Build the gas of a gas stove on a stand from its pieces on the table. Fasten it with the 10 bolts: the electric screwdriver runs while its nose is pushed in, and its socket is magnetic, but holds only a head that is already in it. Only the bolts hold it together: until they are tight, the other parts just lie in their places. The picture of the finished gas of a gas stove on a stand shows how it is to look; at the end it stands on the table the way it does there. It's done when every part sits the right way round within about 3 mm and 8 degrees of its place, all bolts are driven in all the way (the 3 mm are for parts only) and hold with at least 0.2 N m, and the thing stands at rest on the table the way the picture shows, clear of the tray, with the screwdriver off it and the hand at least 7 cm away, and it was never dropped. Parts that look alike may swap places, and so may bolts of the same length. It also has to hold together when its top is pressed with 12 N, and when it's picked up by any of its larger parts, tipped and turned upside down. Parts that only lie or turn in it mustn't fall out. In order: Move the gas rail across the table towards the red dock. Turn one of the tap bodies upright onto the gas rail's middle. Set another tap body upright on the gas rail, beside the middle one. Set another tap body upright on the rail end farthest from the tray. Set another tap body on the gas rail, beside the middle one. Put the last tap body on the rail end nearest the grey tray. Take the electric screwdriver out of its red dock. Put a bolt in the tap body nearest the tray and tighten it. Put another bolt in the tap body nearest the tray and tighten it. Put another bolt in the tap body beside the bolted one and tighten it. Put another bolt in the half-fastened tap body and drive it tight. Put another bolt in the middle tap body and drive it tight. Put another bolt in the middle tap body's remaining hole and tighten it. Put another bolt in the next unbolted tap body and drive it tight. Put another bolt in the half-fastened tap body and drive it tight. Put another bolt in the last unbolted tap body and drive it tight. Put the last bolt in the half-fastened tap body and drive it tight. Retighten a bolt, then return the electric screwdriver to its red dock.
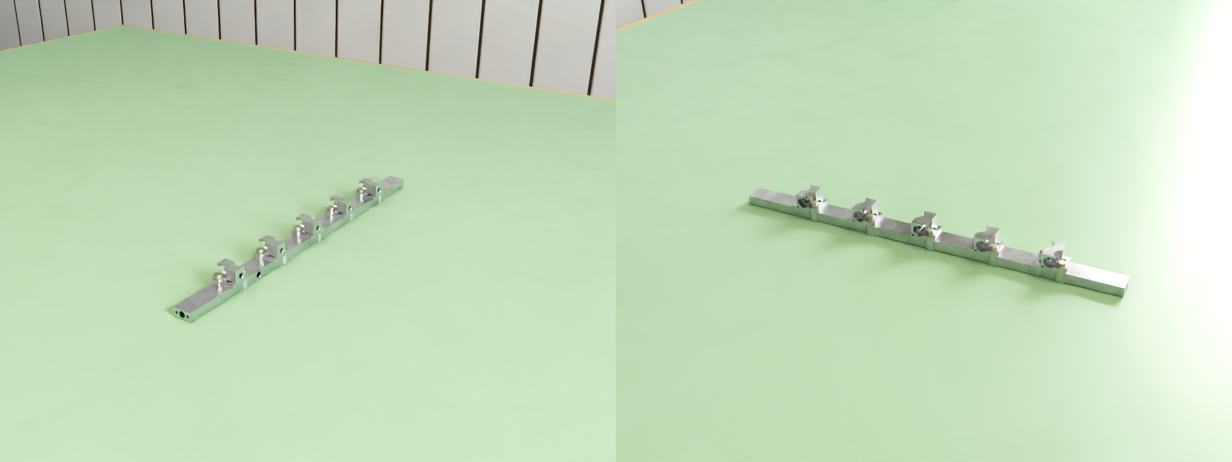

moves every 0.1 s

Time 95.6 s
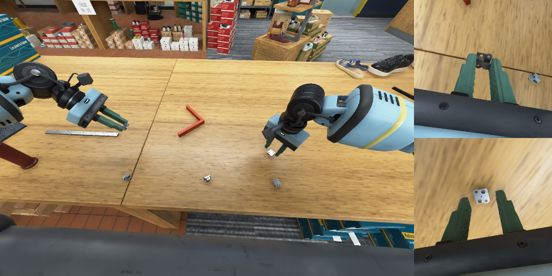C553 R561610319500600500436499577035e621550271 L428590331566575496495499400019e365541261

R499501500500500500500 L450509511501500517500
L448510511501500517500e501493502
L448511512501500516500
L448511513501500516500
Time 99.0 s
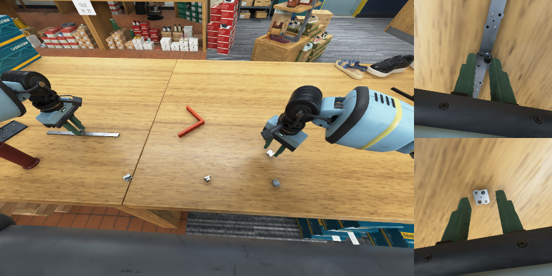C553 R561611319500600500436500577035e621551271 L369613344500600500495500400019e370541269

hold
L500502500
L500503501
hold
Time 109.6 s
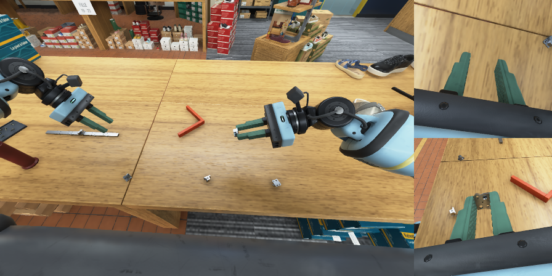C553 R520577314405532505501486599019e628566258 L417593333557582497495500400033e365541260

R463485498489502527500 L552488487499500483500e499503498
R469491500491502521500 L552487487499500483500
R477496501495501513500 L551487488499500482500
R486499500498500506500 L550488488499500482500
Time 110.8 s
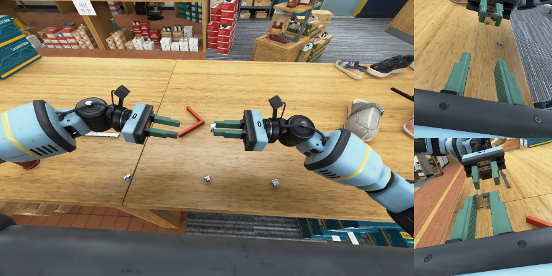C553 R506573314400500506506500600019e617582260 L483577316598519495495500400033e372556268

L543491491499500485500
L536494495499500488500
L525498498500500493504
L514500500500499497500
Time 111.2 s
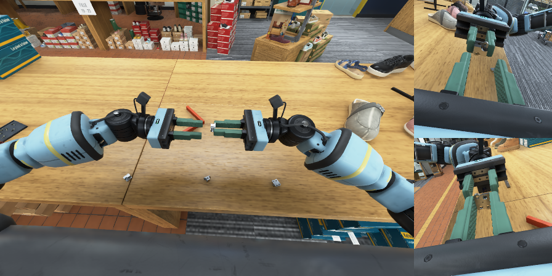C553 R506573314400500506506500600019e617581260 L499574313600502495495500400034e380566273

hold
L501500500500500499497
hold
hold
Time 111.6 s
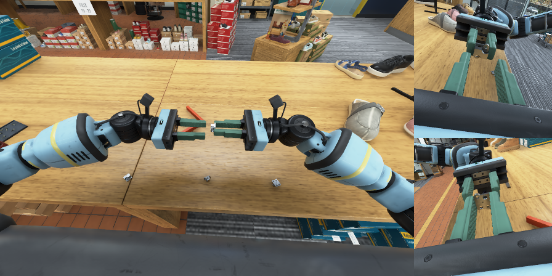C553 R506573314400500506506500600019e617581260 L500574313600500495495500400034e381568274

hold
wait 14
L504498502
L508497503
L509498502
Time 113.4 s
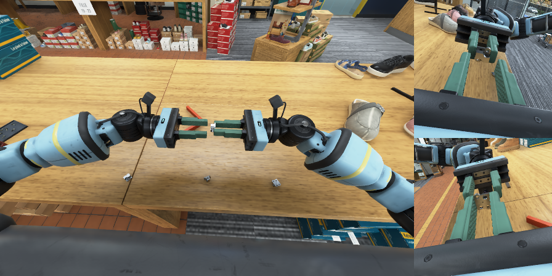C553 R506573314400500506506500600019e617581260 L502573314600500495495500400034e382567275

L508499500
L506500500
L504500500
hold
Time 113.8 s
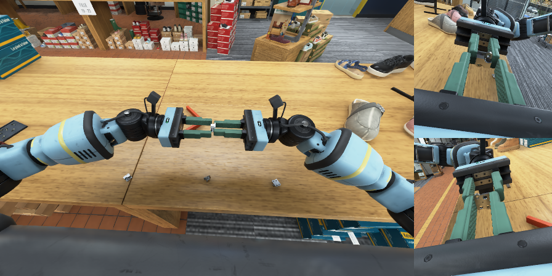C553 R506573314400500506506500600019e617581260 L504573314600500495495500400034e384568277

L501500500
L501500500500500500466
hold
hold
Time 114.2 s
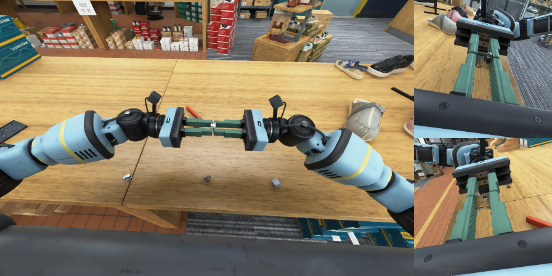C553 R506573314400500506506500600019e617581260 L505573314600500495495500400019e384568277

hold
hold
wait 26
R500500499500500500515
hold
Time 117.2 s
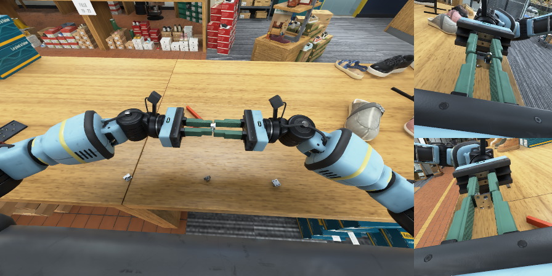C553 R506573314400500506506500600033e617581260 L505573314600500495495500400019e384568277

hold
hold
hold
R505500500499500499500
R514501499498500498500
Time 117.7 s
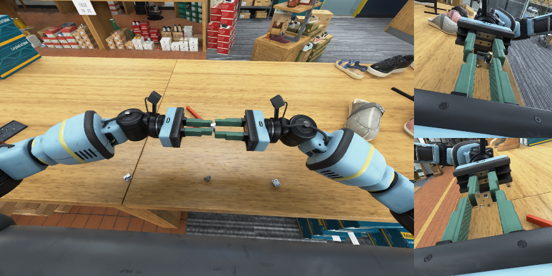C553 R507573314400501506506501600034e618581259 L505573314600500495495500400019e384568277

R524503498494501492500
R531505498487501483500
R533508496483502478500 L494501501500500502500
R533512493482504476500 L485504504501500506500e490483498
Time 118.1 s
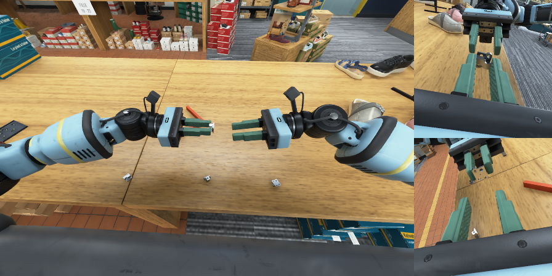C553 R520576312404527506511519598034e628567257 L503574315600503495495500400019e383567276

R531516489482506475500 L473507508501500510500
R530518486483508475500 L462509511501500514500
R529520483484509475500 L454511512501500517500
R528521482484510475500 L451512511501500518500
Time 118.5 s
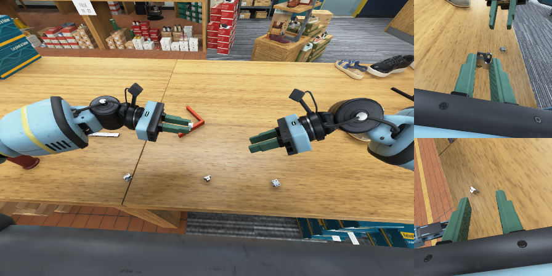C553 R533584305421562505533535588034e635552253 L486578319597524496495501400019e375555273

R528521481485512475500e505478496 L451514511500500518500e484473487
R528521481486513475500 L450514512500500518500
R528521481488514475500 L450513512501501518500
R529522482489515475500 L450513512501500518500
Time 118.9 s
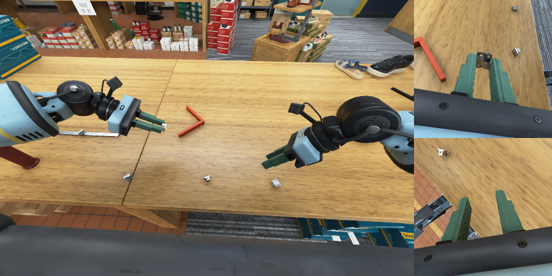C553 R546594297450587503562533571034e637544251 L463584324587549496495500400019e369546267

R528522483491516475500 L451511512501500518500e494484492
R526523483492516475500 L451511513501500518500
R522524487494516476500 L450511514501500518500
R515526491496515477500 L449513513501500518500
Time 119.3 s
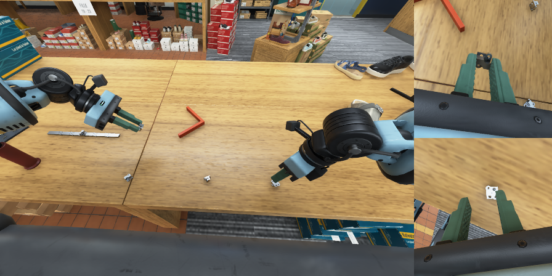C553 R557605291485599501586512550034e634543255 L441590330571570497496500400019e367541264

R508523495497512482500 L449513513501501518500
R504519499498507490500 L449513514501500518500e501491502
R502512500499503495500 L450512514501500518500
L450511513501500518500
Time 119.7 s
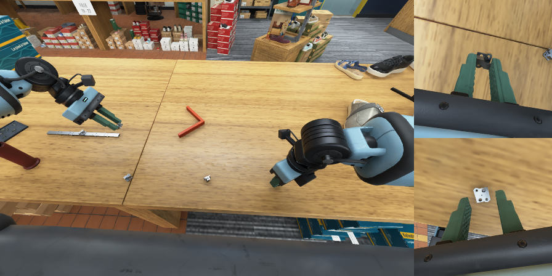C553 R558612290500600500591500541034e630545262 L418594336550586498496500400019e367538264

L449512512501501519500
L448512511501501519500
L448513511501500518500
L448514512501500519500e505495507
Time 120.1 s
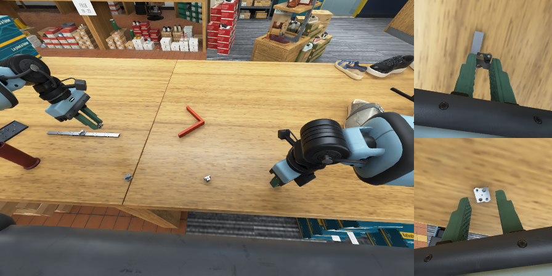C553 R558612290500600500591500542034e629546263 L395600340525597499496500400019e368537266

L454519511501500519500
L465525509501501518500
R500501500 L479527506501501514500
L492521503501500508500
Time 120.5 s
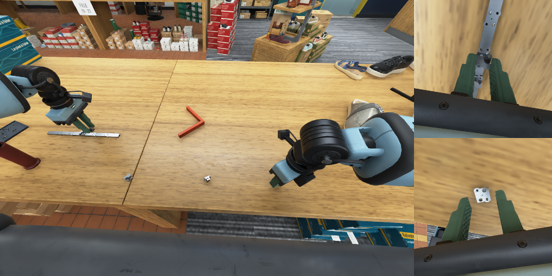C553 R558612290500600500591500542034e629546263 L382610344502600500495500400019e370537269

L499513501501500503500
L501506500
hold
L501500500
hold
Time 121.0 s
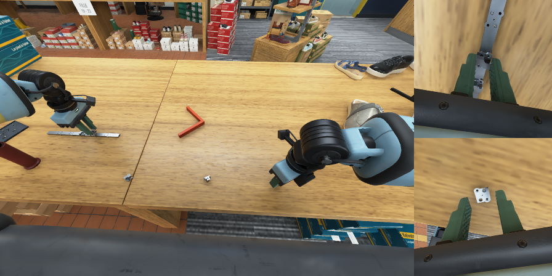C553 R558612290500600500591500542034e629546263 L382612344500600500495500400019e371538270

hold
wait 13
L500502500
L500503500
L500504500
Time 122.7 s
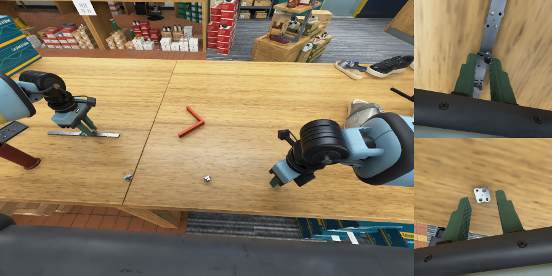C553 R558612290500600500591500542034e629546263 L382613344500600500495500400019e371539270

L500503500
L500503500
hold
L500502500
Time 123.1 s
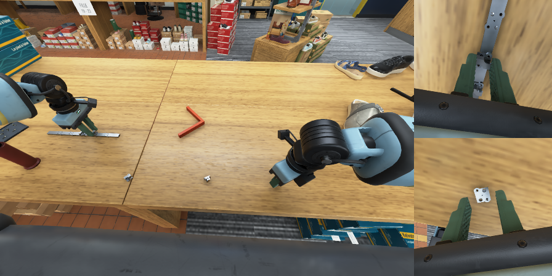C553 R558612290500600500591500542034e629546263 L382614344500600500495500400019e371539270

hold
hold
L500501501
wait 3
L500501500501500500500
hold
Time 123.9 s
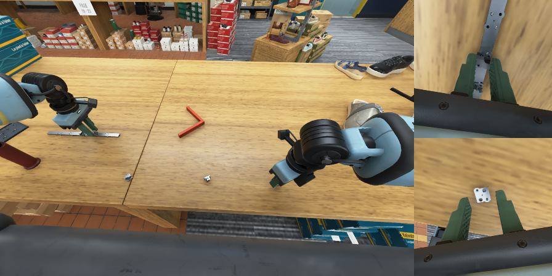C553 R558612290500600500591500542034e629546263 L382614344500600501495501400019e371539270

hold
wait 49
R500501500
R499505501
R499509501
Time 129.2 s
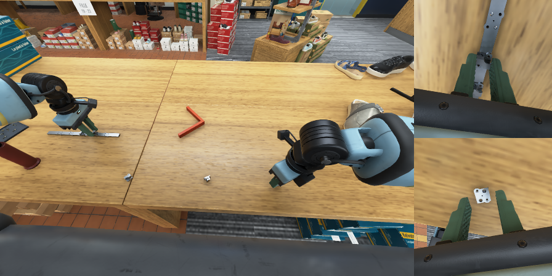C553 R558613290500600500591500542034e629546263 L382614344500600501495501400019e371539270

R499510501
R499508501
hold
R500501500
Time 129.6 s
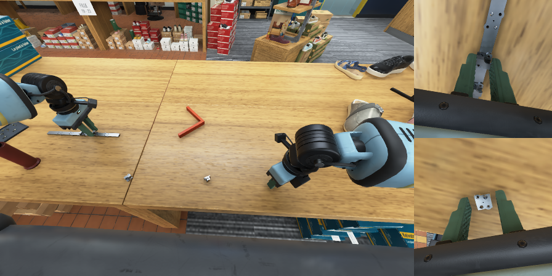C553 R558616291500600500591500542034e629548263 L382614344500600501495501400019e371539270

R500501500501500500466
hold
R500500500
hold
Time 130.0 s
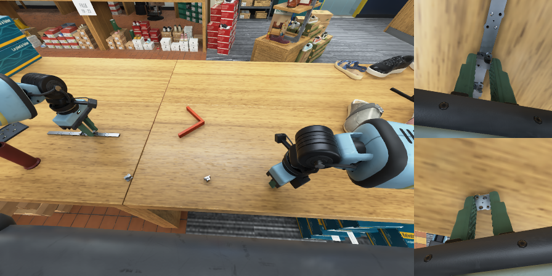C553 R558616290500600500591500542020e629548263 L382614344500600501495501400019e371539270

hold
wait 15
R500499500 L500501501500500500515
R500492500500499502500e503493498 L500501501500500500511
R499483500500497504500 L500500500e500498501
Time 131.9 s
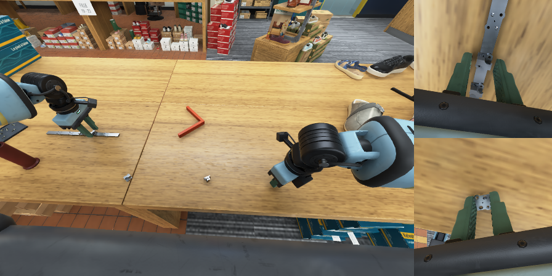C553 R558613290498600500590502543020e629546262 L382614344500600501495501400030e371539270

R497474501501492511500 L500491499500500499500
R494468502502486520500 L502481500500500497500
R488469505504484524500 L512476496499500492500
R480473509506483525500 L525472493499500485500
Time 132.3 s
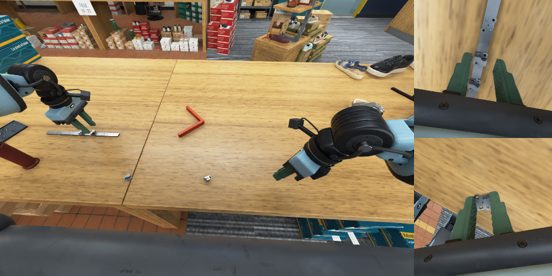C553 R553600292469595502576524561020e636543253 L385605343509600500495501400030e370536268

R473477513508483525500 L538477490499500481500
R470478515509484526500 L547483487499500480500
R468480517511486526500 L551486486499500481500
R467481518512487525500 L551487486499500481504e496501493
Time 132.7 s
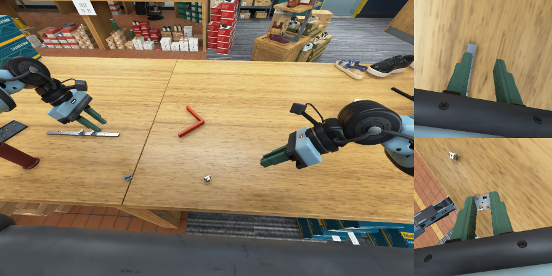C553 R540591299435576504547537580020e637546250 L406598337537593499495501400030e367537264

R466482518513487525500 L552487486499500481500
R466482519515488525500 L551487486499500481500
R467483518516490525500 L550489486498500481500
R467481518517492525500 L550487486499500481500
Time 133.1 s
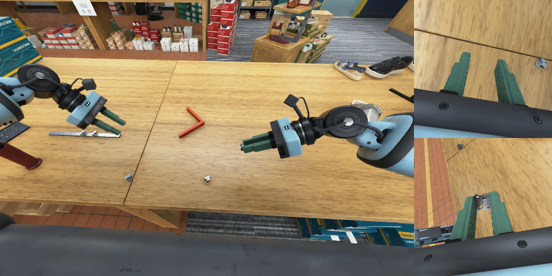C553 R526584308411546505520529594020e634555254 L428594332561579498496500400034e365540262

R466482517517493525500 L551487486499500481500
R466482516518494525500 L550487487499500481500e500505501
R468486512518496524500 L550487488499500481503
R470489508516498522500 L550485488499500481500
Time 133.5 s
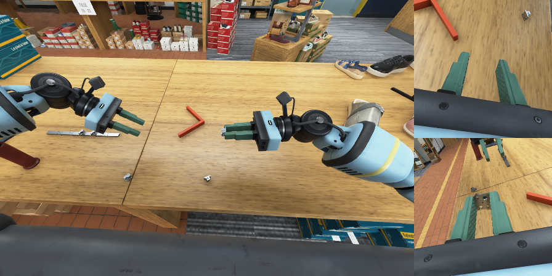C553 R512575313401510505506508600020e625572258 L450586325581559497496500400037e365542262

R476492504511500515500e478531504 L550485487499500481496
R482498501506500508500 L550486486499500481500
R490500499 L550486486499500481500e507513510
L549487486499500481500
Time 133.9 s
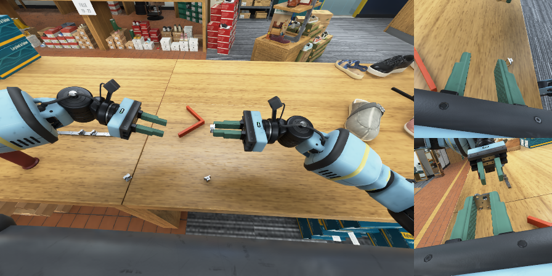C553 R505573314400499505505500600020e617581260 L472579319594534496495500400033e368546265

L548486487499500481500
L547486488499500481500
L544489491499500483500
L541492494499500484500
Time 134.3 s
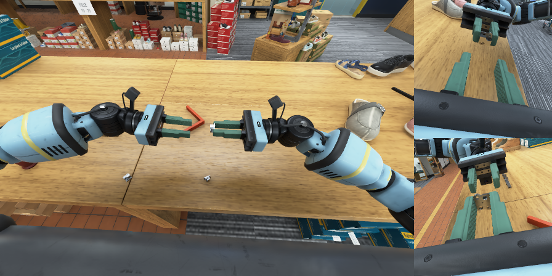C553 R505573314400499505505500600020e618581260 L492574315600508495495500400033e374557271

L531496497500500489500
L520498499500500495500e513511508
L509499500500500498500
hold
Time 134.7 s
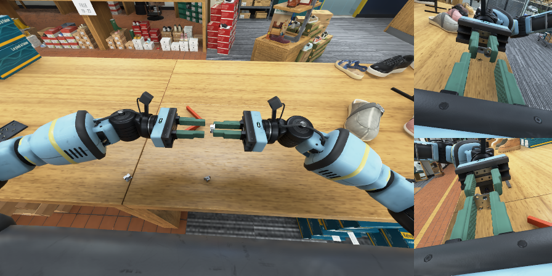C553 R505574314400499505505500600020e617581260 L499574314600501495495500400033e380564275

hold
L500499500
hold
hold
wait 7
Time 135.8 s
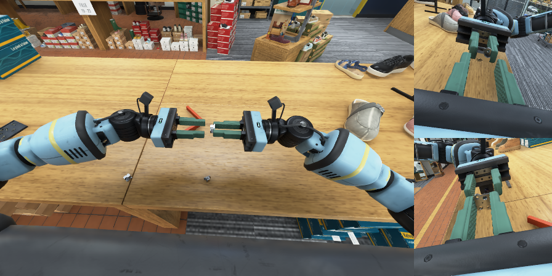C553 R505574314400499505505500600020e617581260 L499574314600501495495500400033e380565275

L502500500
L505500499
L508500499
L509500499
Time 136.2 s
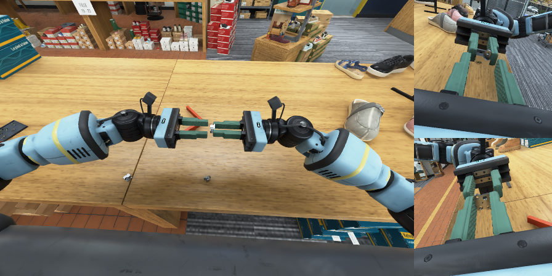C553 R505574314400499505505500600020e617581260 L502574314600501495495500400033e382565276

L508500499
L506500499
L505500500
hold
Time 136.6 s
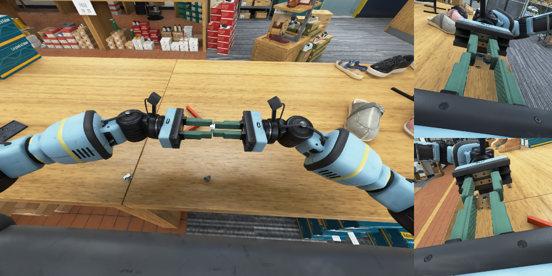C553 R505574314400499505505500600020e617581260 L505574314600500495495500400033e383566277

hold
L500501500500500500467
hold
L500500500
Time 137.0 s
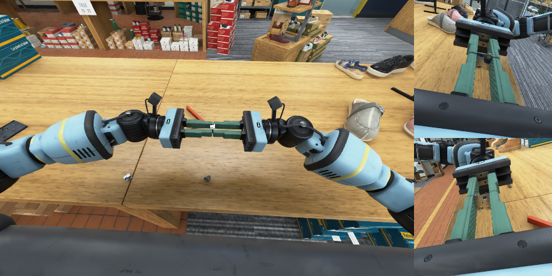C553 R505574314400499505505500600020e618581260 L505574314600501495495500400019e384566277

hold
hold
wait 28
R500500500501500500515
hold
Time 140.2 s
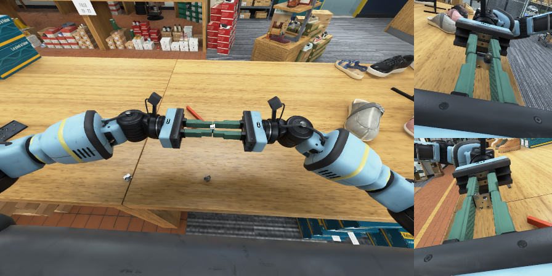C553 R505574314400499505505500600031e617581260 L505574314600501495495500400019e384566277

R500500500500500500500
hold
hold
R506500500500500499500
R515501500501500497500
